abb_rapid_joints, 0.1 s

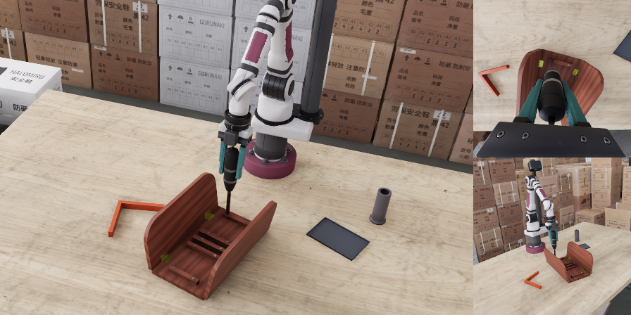R joints 10 5 127 -12 47 -15, 310 -54 179, 12 -2 -99, 14 99 0, 37. Camera 1606 226 1195, -79 -16 -59, -25 97 7
MoveAbsJ [9.9,5.3,126.9,-12.3,47.3,-14.7], vmax, fine, tool0;
g_MoveTo 37.1;

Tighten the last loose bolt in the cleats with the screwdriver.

MoveAbsJ [9.9,5.5,127.2,-12.2,46.8,-14.5], vmax, fine, tool0;
g_MoveTo 27.6;
